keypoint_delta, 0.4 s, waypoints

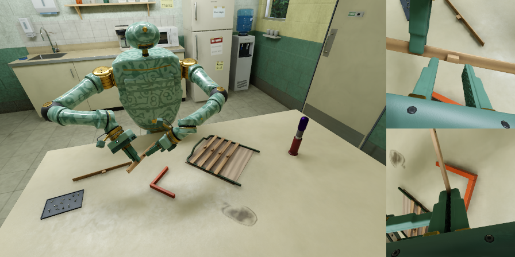R -258 533 578, 55 77 -32, -81 58 -1, 3. L -205 530 625, -81 59 -1, 19 27 94, 34. Base. Camera 692, -2 55 83, 100 3 0

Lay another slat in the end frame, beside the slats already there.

R500500500503497500496503500 L476516503499497501500499500 B500500500
